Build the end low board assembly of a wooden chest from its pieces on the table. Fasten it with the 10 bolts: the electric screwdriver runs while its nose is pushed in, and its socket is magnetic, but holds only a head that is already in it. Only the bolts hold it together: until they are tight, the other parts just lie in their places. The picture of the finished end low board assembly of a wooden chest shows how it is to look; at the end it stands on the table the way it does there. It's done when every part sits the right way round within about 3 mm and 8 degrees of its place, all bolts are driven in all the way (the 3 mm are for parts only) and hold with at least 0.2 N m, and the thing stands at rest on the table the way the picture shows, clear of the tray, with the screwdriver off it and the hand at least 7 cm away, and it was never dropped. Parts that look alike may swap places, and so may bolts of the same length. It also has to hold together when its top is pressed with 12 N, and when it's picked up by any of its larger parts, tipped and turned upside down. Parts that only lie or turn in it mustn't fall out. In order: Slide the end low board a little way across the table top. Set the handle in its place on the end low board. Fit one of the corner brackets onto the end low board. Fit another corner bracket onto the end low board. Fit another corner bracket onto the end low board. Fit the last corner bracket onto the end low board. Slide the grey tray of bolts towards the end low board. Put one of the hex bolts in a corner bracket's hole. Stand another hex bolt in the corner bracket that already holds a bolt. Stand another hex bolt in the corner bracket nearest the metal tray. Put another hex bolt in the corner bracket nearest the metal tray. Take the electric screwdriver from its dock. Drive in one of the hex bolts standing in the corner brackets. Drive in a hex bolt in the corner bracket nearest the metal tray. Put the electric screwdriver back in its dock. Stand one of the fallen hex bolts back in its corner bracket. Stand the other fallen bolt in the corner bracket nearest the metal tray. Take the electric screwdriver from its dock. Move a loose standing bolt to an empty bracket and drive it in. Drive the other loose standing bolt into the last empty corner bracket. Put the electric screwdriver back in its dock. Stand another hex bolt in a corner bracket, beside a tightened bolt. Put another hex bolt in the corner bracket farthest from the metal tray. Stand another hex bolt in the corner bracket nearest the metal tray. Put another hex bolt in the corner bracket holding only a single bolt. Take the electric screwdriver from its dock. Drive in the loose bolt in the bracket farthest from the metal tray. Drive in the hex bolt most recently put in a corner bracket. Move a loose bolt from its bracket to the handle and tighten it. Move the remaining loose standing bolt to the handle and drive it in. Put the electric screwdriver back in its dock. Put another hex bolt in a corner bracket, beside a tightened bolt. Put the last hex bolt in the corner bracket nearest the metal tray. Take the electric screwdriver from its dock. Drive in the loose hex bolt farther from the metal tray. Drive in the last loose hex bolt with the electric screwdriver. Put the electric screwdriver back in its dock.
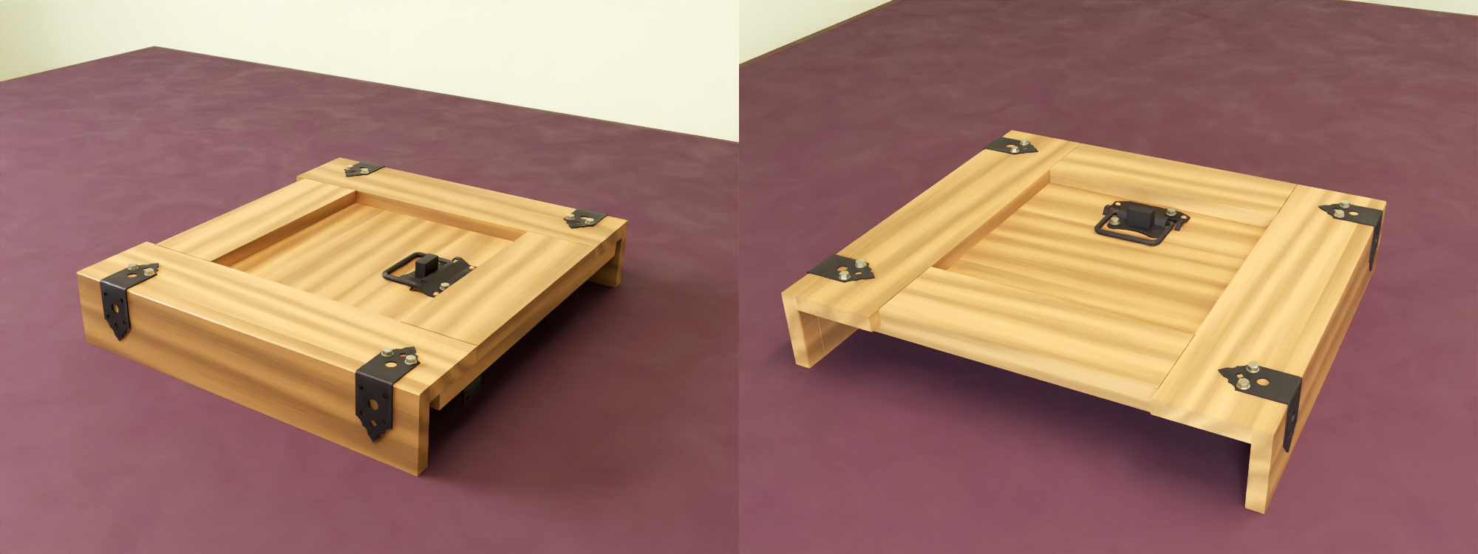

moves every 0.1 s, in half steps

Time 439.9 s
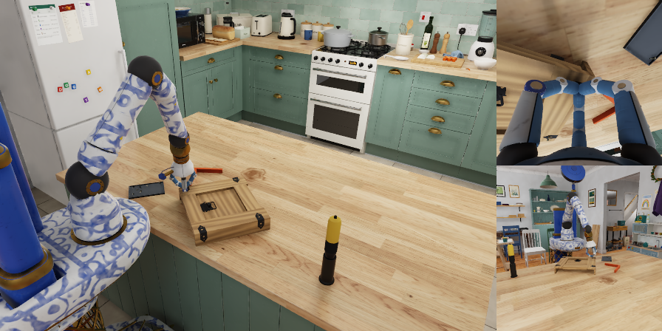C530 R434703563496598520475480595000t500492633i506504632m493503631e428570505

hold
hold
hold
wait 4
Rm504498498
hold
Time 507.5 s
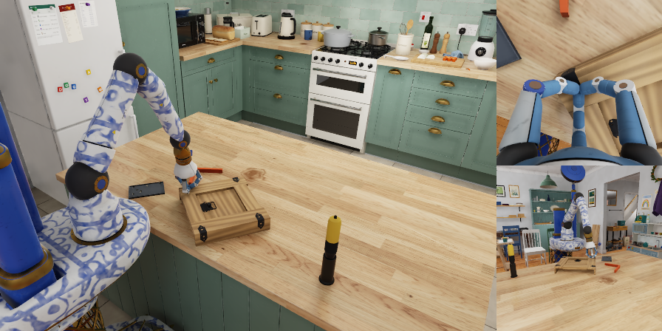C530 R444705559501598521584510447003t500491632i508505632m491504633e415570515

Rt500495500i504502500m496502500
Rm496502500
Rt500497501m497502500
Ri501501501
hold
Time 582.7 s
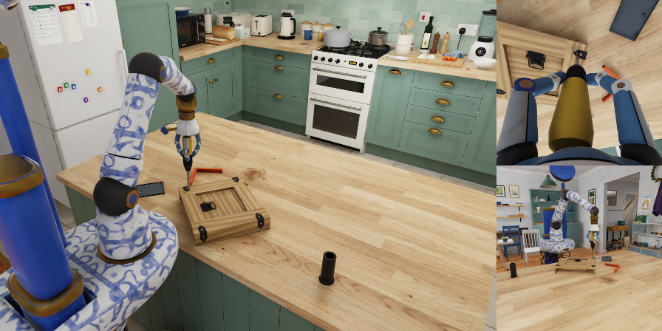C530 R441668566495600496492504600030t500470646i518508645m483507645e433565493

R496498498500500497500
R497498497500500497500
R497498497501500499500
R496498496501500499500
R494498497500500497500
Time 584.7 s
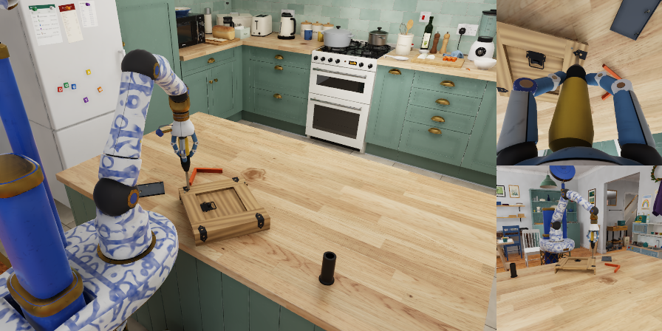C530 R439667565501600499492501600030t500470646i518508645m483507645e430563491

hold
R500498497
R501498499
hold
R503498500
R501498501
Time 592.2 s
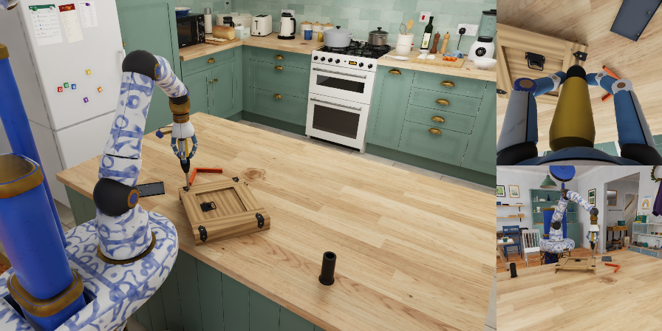C530 R438669565501600499492501600029t500470646i518508646m483508645e430563492

hold
hold
hold
hold
hold
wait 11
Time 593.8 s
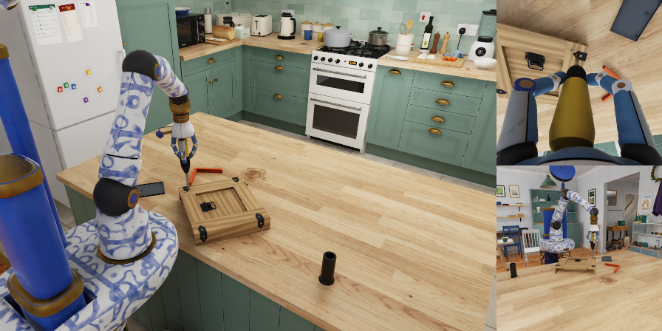C530 R439669565501600499492501600029t500470646i518508645m483507645e430563492

hold
Ri472479478
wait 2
Rm523475480
R500502500
R500496500
R501492499
R501490499
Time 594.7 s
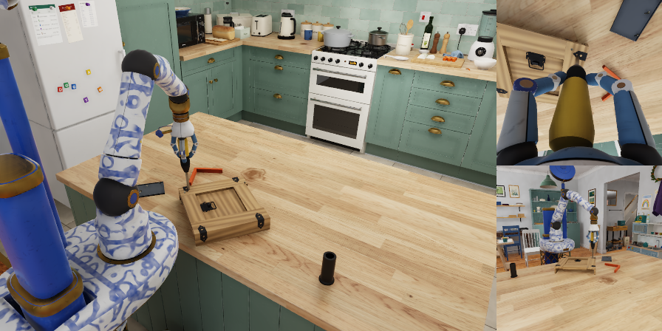C530 R439668565501600499492501600030t500470646i518508646m483507646e430563491

R500488500
R500482500
R500478500
R500480500
R500482500
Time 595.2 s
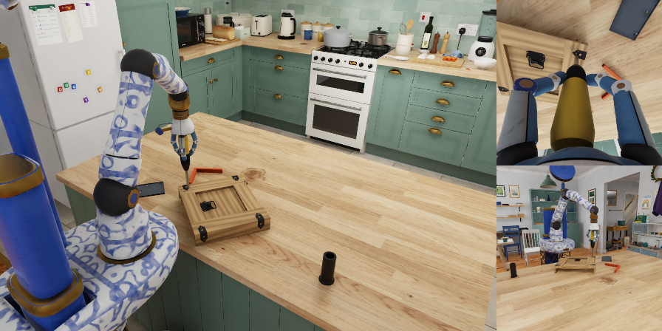C530 R439666565501600499492501600030t500470646i517509645m482507646e429562490

R507482502m525476478
R521488505500502500500i474478478
R543494514500506500500
R566496524500508500500
R584498529500510500500
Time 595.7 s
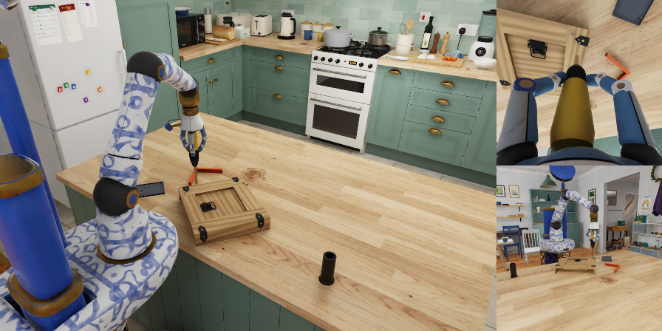C530 R450663569501600499496501600030t500470646i517509645m482507646e432564492

R594500531500512500500
R596500534500512500500
R598500535501512499500
R601500535501512499500m526477478
R598498532501512499500i474477478
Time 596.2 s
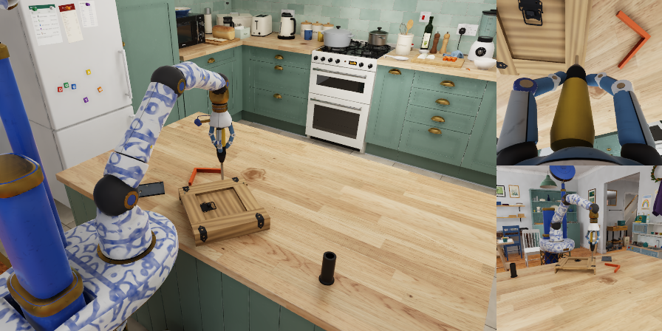C530 R474664577501600498506502600030t500470646i517509645m482507646e444576502

R591498531501510499500
R580498527501510499500
R566498524501508499500
R547498516
R522496507501502499500
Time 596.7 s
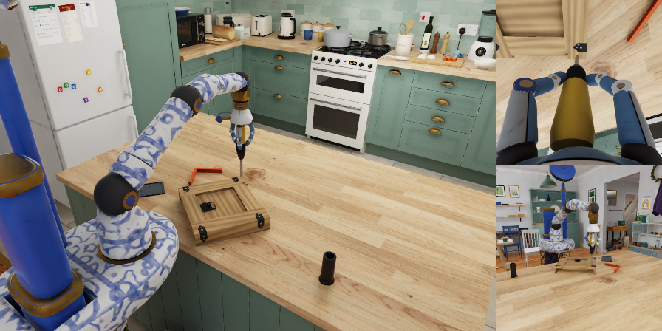C530 R494664584500600498514501599030t500470646i517509645m482507646e454592510

R504496502
Rm526478479
hold
R500496500
Ri474477478
Rm527478478
hold
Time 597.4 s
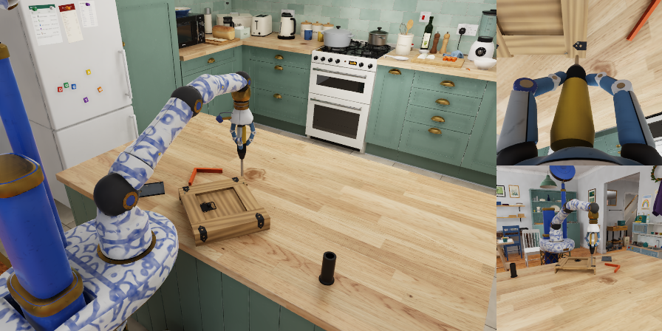C530 R494664584501600499514501599030t500470646i517509645m482507646e454593510

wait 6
Ri474476478
hold
hold
Rm527478478
hold
hold
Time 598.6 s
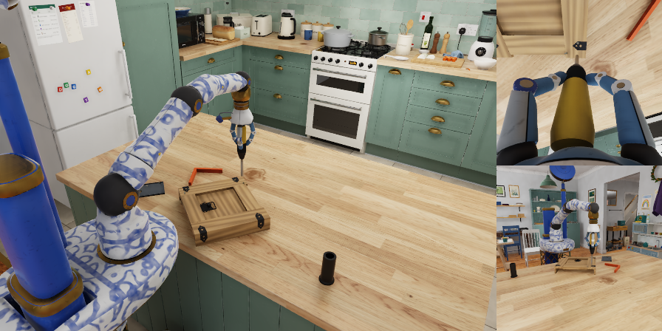C530 R494664584501600499514501599030t500470646i518508646m483507646e454593510

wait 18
Rm528479477
Rt500535480
hold
hold
Ri473477477
hold
hold
hold
hold
hold
Rm527478477
hold
hold
hold
hold
hold
hold
hold
hold
hold
hold
hold
hold
hold
hold
hold
hold
hold
Ri472478477m527477477
hold
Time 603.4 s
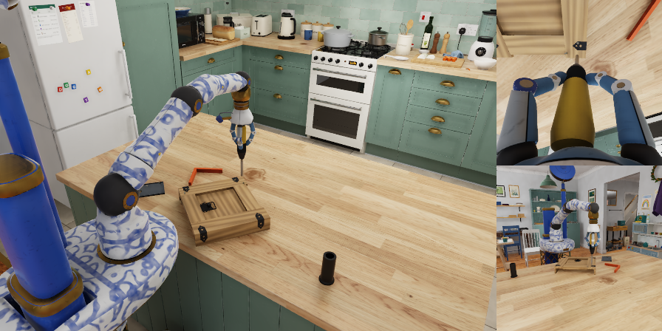C530 R494664584501600499514501599029t500470646i518508646m483508646e454593510

hold
hold
hold
hold
hold
hold
hold
Rt500535481
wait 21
R499494499
R500490497
R500482497503500500500
R500472497
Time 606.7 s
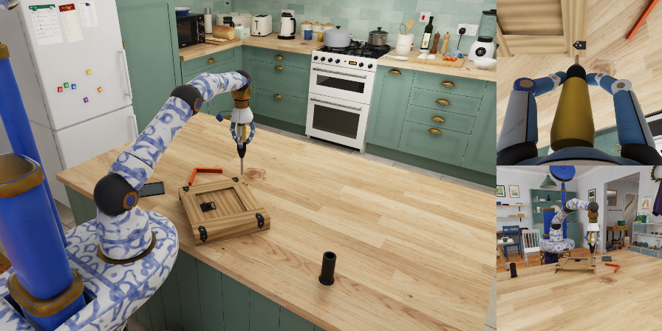C530 R494662584501600500514500599029t500470646i518508646m483508646e454592509

R497460497
R499452499
R506452489500502500500
R515460472500504500500
R526472449499508501500
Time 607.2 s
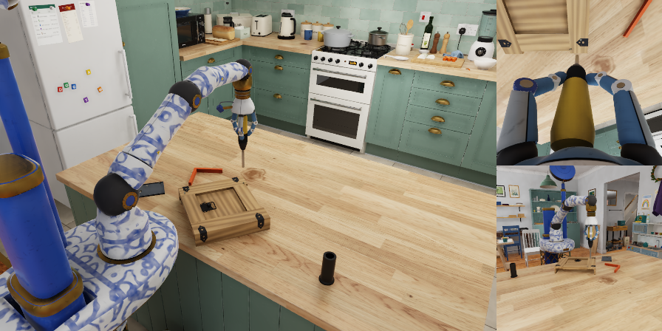C530 R496652582501600500516499599029t500470646i518508646m483508646e454588507

R538486427499510501500
R546494411500512500500m528477476
R548496404500514500500
R548496404499514499500
R549494409497514500500
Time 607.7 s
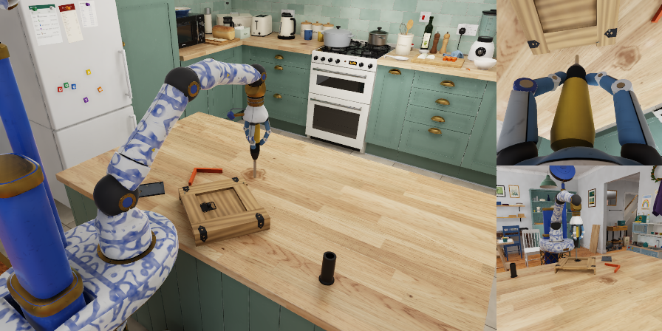C530 R509651556501600500528499596029t500470646i518508646m483508646e456574492

R549494409499514501500
R549496406500514500500
R549496406499514499500
R550496410497514500500
R553496410499514501500
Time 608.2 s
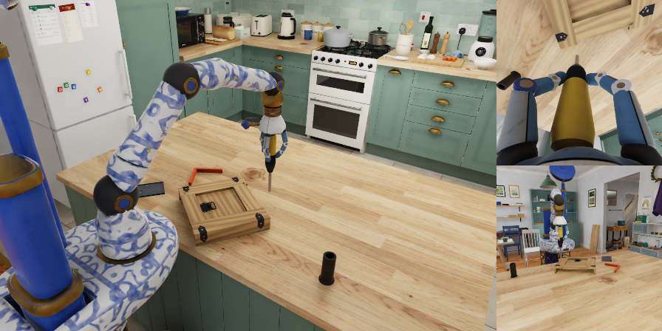C530 R523651532501600500540500591029t500470646i518508646m483508646e458568480

R552496409500514500500
R550494407500514500500
R549494409499514501500
R550496407497514500500
R549498409499514499500
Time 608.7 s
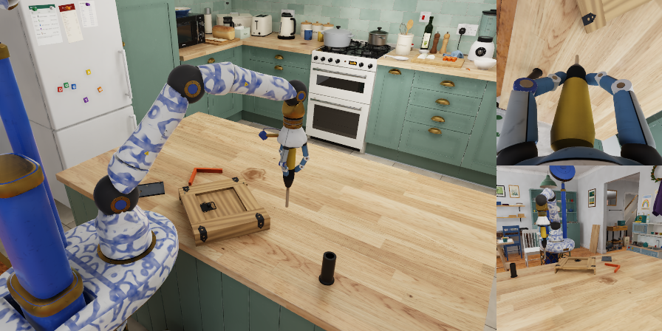C530 R537650507501600500552500585029t500470646i518508646m483508646e463567471

R549498409499514499500
R552498409500514500500
R553498407500514500500i471478476
R549498406500514500500
R548498404499514499500
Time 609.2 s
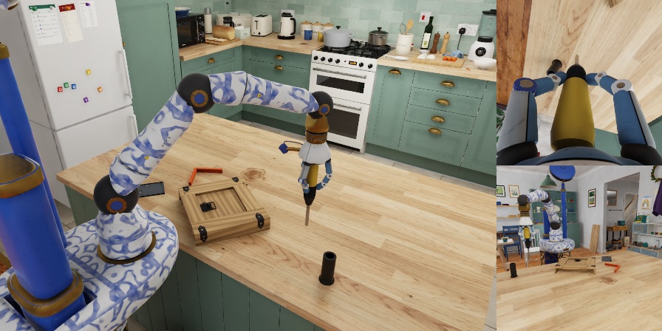C530 R551651482500600500563500578029t500470646i518508646m483508646e470570463

R548498407499512499500
R547500413499512499500
R547498413499514499500
R540496422500512500500
R529496443500508500500
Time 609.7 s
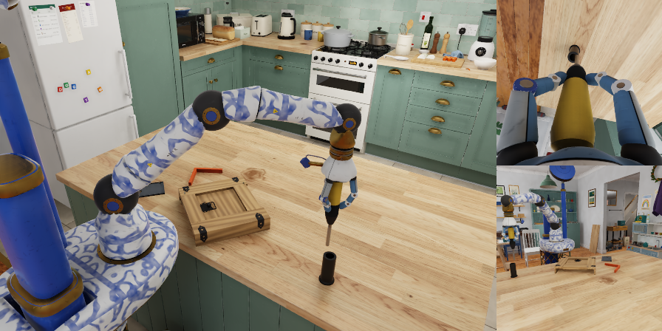C530 R564651459500600500571500570029t500470646i518508646m483508646e479578454

R518498464
R508498485499502499500
hold
hold
hold
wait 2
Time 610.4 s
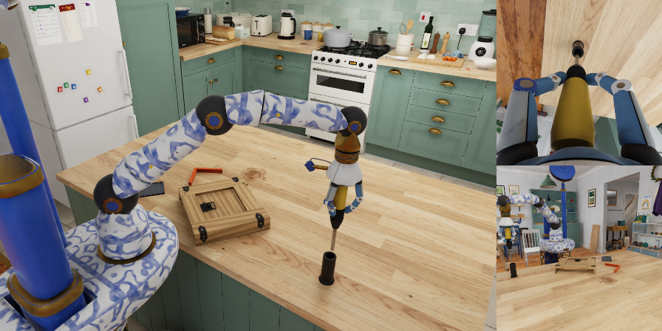C530 R565651456501600499572500569029t500470646i518508646m483508646e481580452

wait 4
R499500501
R499510501
R496520501
R494524503
R496522504
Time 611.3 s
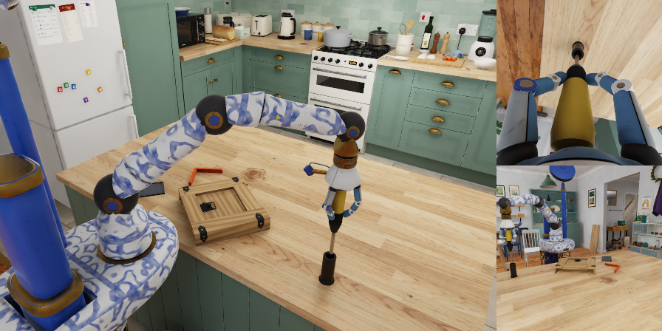C530 R565655456501600499572500569029t500470646i518508646m483508646e481580453

R497522503
R499522499
R499520499
R500520500
R500524503
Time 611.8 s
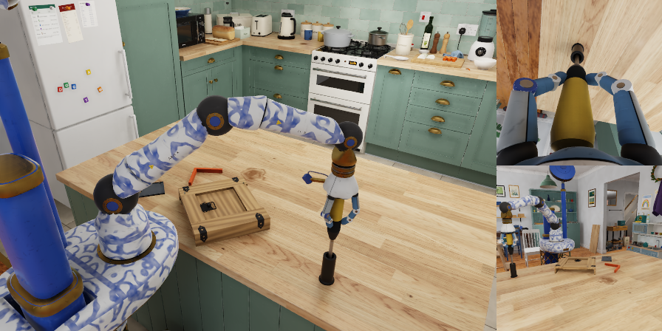C530 R565662457501600499572500569029t500470646i518508646m483508646e482581453

R500528503
R497536500
R499544499m529477475
R499544499
R499536501
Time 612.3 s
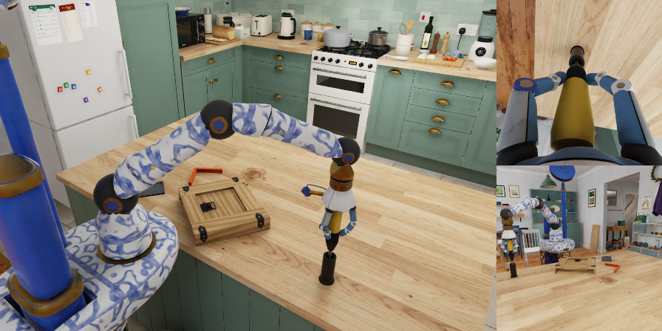C530 R565672457501600499572500569029t500470646i518508646m483508646e484584453

R499518501
hold
hold
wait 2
Rt500534482
R500500500
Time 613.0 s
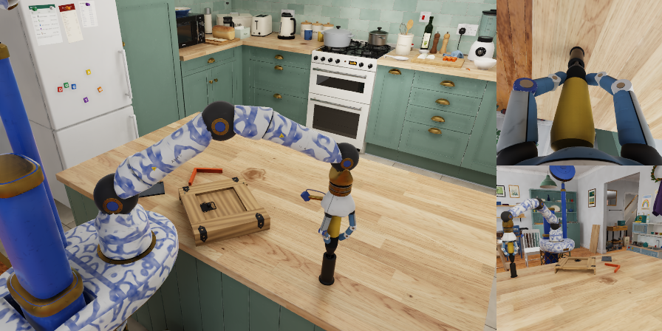C530 R565676457501600499572500570029t500470646i518508646m483508646e484585453

R500504500
R500506500
R500504500
R499504499
R499504499
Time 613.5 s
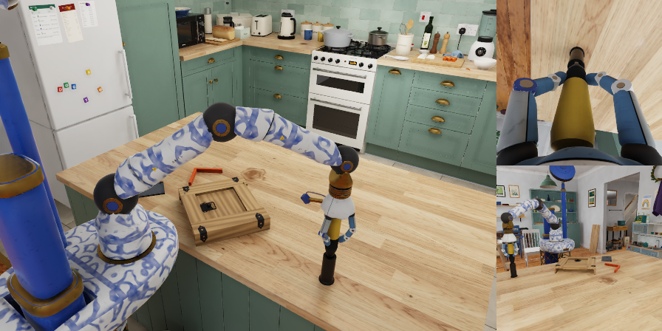C530 R565678457501600499572500570029t500470646i518508646m483508646e485585453

R500504500
R500504500
R500506500
R499506499
R499506501
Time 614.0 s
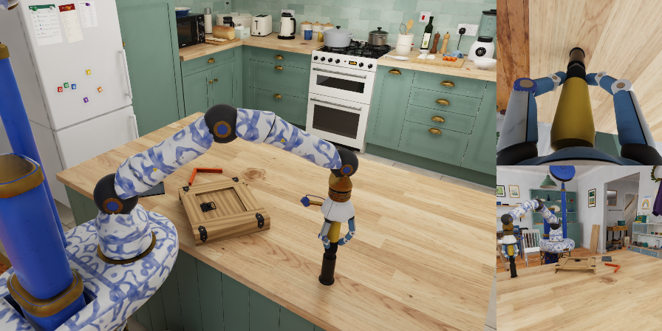C530 R565680457501600499572500570029t500470646i518508646m483508646e485586453

R499504501
R499506501
R500496500
Rm529478475
hold
hold
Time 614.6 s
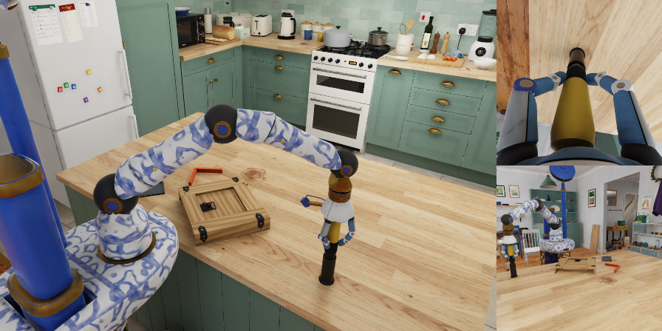C530 R565681457501600499572500569029t500470646i518508646m483507646e485586453

hold
hold
hold
R499496501
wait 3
R500498503t500522491i481486487m519486487
Rt500504499i496497499m504497499
Rt500499500i501500500m499500500
Rt500499500i501501500m499501500
Rt500499499i501501499m499501499
Rt500499499i502501499m499501499
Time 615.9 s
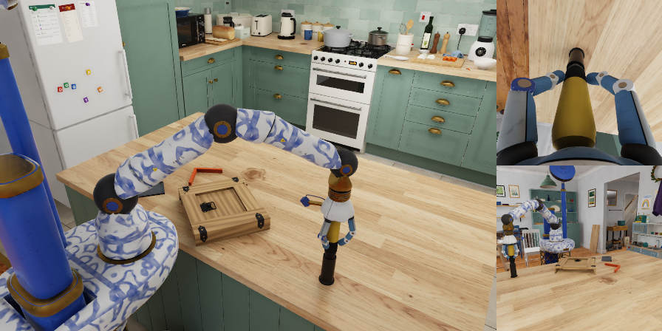C530 R565680457501600499572500570035t500467646i520510646m481509646e485586454

Rt500494500i509506500m491506500
Rt500492500i510507500m489508500
Rt500495501i508506501m491507501
Rt500500501
Rt500497500i507504500m494504500
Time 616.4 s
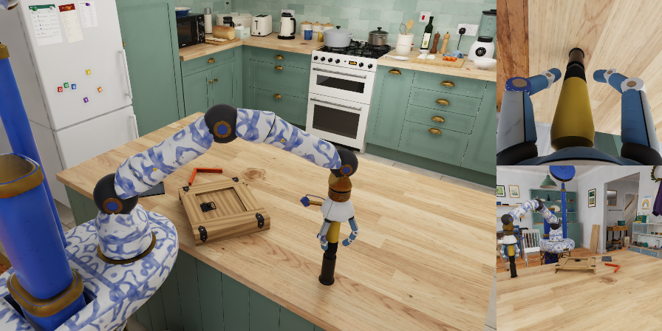C530 R565680457501600499572500570055t500461647i529516646m470517647e485586454

Rt500496500i507504500m493504500
Rt500497500i506504500
Rt500501500m497502500
Rt500498500i504503500m496503500
Rt500494500i506504500m494504500
hold
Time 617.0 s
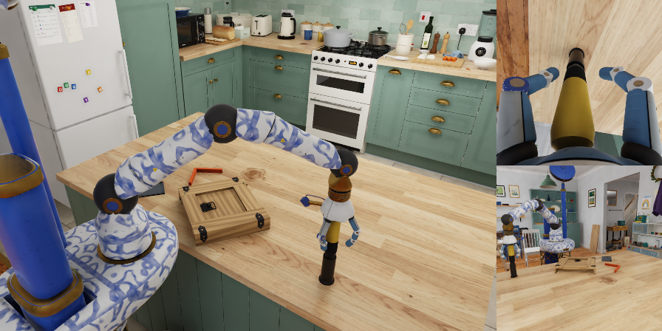C530 R565680457501600499572500570072t500456647i538522646m462522646e485586454

hold
hold
hold
R501492499
R501476499
R500458497
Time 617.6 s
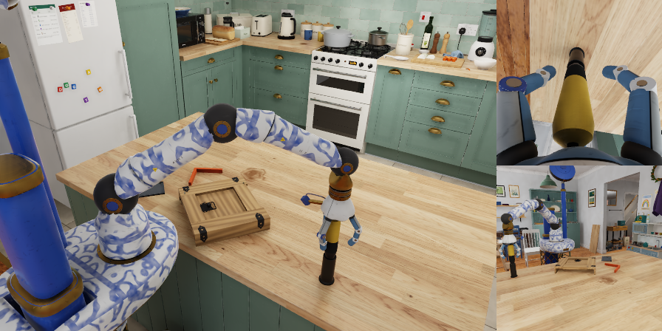C530 R565679457501600499572500570079t500452647i541524646m459524646e485586453

R499440499
R499430499
R500424500
R501424499
R501424499
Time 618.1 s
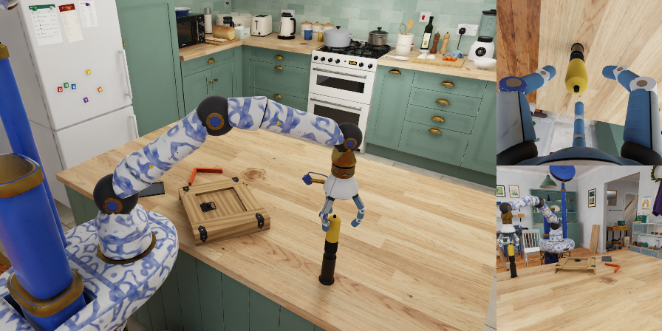C530 R565662457501600499572500570080t500452647i541524646m459524646e481581453

R501430499
R500440500
R499458501
R499480501
hold
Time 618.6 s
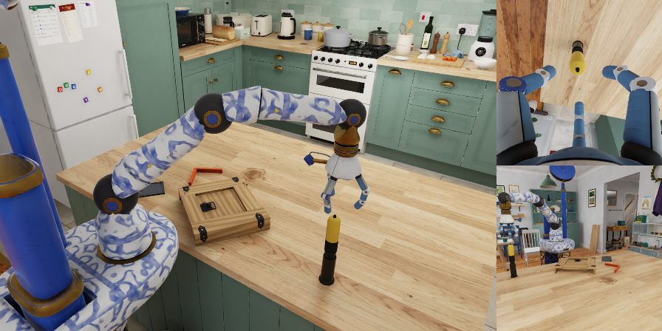C530 R565646457501600499572500569080t500452647i541524646m459524646e480579452

hold
R500500500
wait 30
R500498500
R500494500
R500494500
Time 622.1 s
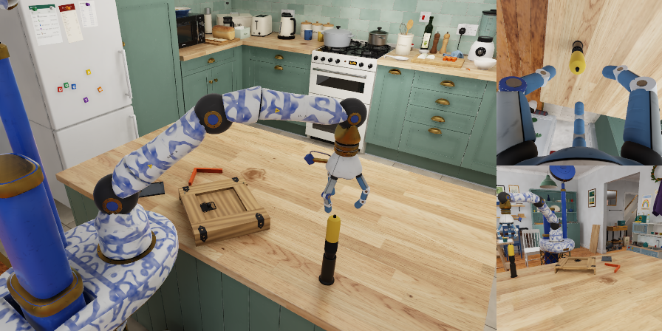C530 R565646457501600499572500569080t500452647i541524646m459524646e481580452

hold
R500498500
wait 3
B500503500
B500511500
B500524499
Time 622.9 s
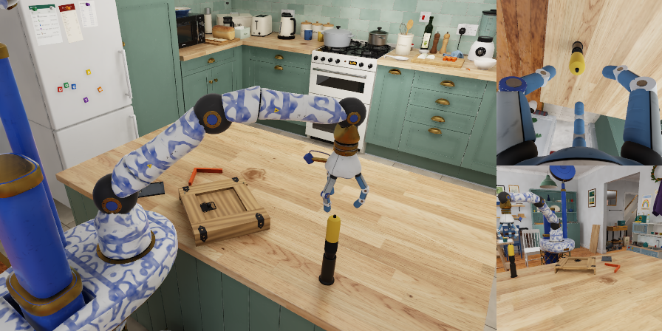C530 R564646457501600499572500569080t500452647i541524646m459524646e479580453

B500536499
B500544499
B500548499
B500548499
B500544499
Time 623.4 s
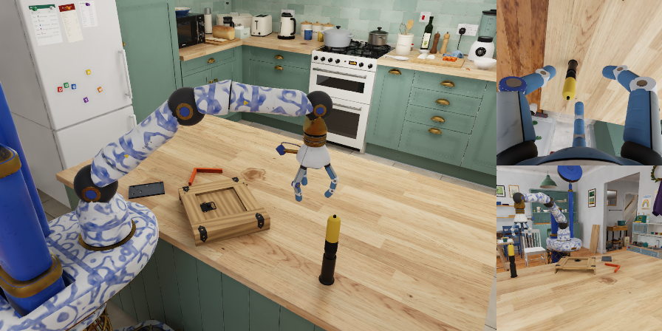C530 R547646469501600499572500569080t500452647i541524646m459524646e461580466

B500535500
B500523500
B500511500
hold
hold
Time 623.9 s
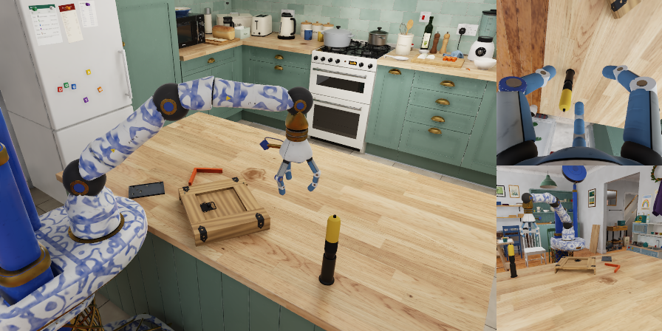C530 R536646477501600499572500569080t500452647i541524646m459524646e452580473

hold
hold
hold
hold
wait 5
Rt500496501i504502501m496502501
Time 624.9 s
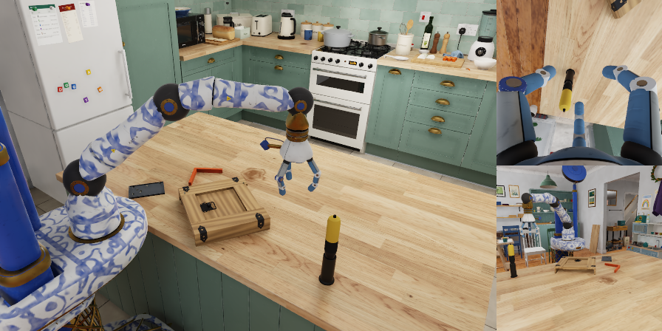C530 R536646477501600499572500569080t500452647i541524646m459524646e452580473

Rt500485503i513507503m487508503
Rt500475502i523513502m477513502
Rt500472499i525514499m475514499
Rt500482498i518511497m482510497
Rt500489497
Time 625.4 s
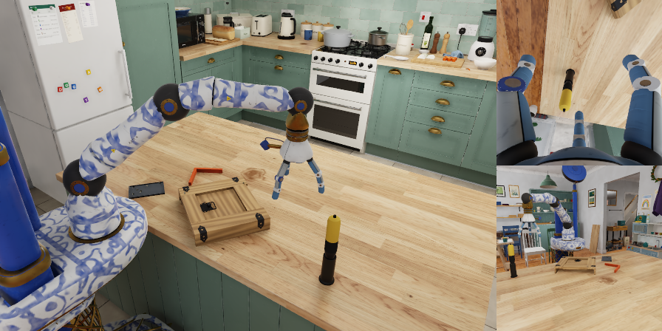C530 R536646477501600499572500569142t500421648i569540647m431540647e452580473

hold
hold
Rt500499500
Rt500501500
R497504508t500504500i498498500m502499500
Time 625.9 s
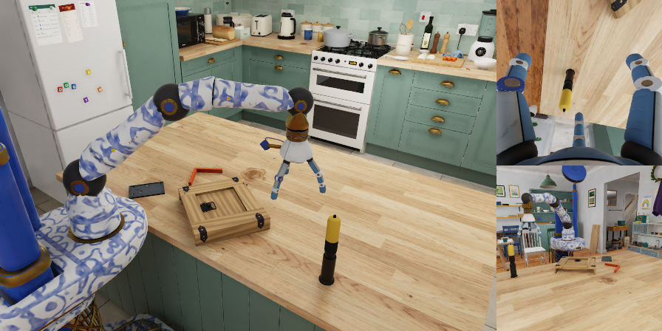C530 R536646477501600499572500569142t500418646i571541646m429541647e452580473

R489516529t500510503i490494504m511494504
R478528553t500519505i477486506m524487506
R473538574t500530504i461477503m539478503
R472542584t500527502i464479500m536479500
R470548591t500527498i465480493m535480493
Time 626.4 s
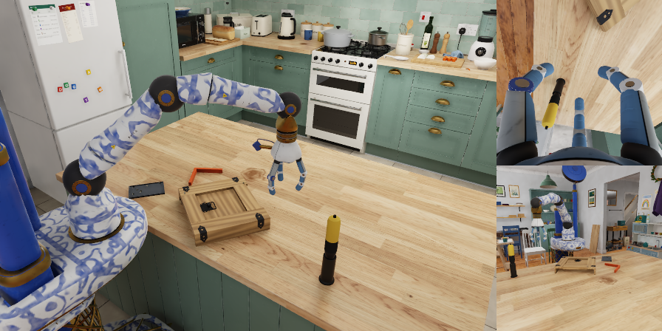C530 R530655494501600499572500569066t500451651i532518651m468518651e448576479

R468548592t500518495i477487489m523487489
R470546588t500488496i522513497m477513497
R469546587t500474497i525515500m475514500
R470548585t500480499i524514502
R470550588t500508499i503502499m497501499
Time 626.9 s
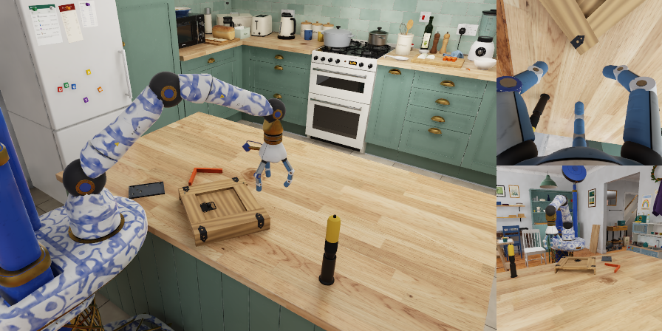C530 R522668517501600499572500569089t500440647i543525647m458524646e446577490

R469550587i497498500m503498500
R467548588t500505500
R466546587t500502500i496497498m504498498
R466546589t500506497i493496492m507496492
R467546588t500512492i489494486m511494486
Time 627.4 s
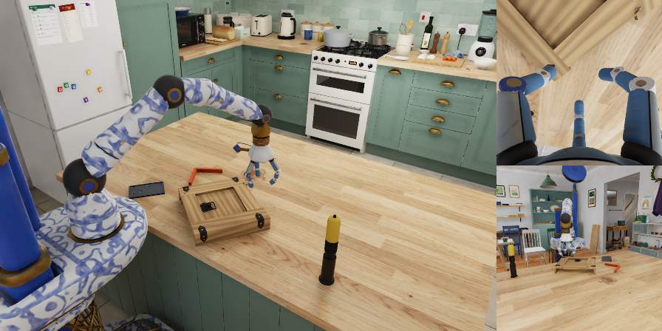C530 R514680539501600499572500569070t500453646i536521644m464520644e445582502

R467544588t500512490i490494488m510494488
R469548589t500512489i490495493m509495493
R467550588t500510493i491495498m509495498
R470548582t500507496i490494500m510494500
R475542573t500505498i490494500m510494500
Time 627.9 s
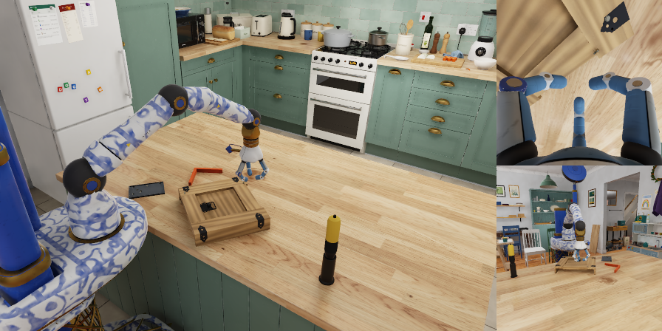C530 R505694564501600498572501569032t500472633i519511633m481511633e443593516

R481532559t500505499i495497500m505497500
R486522541t500506500i495497500m505497500
R492510518t500508500
R498502504t500502500i498499499m502499499
Rt500506496i490494493m510494493
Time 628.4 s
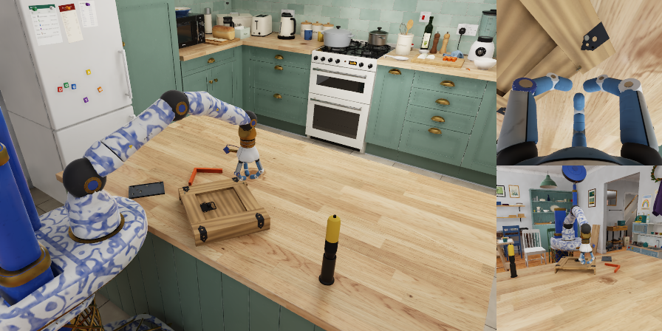C530 R503698571501600499572500569018t500480632i513508632m487507632e443599521

Rt500512492i482490486m518490486
Rt500517489i479488481m521488481
Rt500512493i486492488m514493488
Rt500497505i507507506m493507506
hold
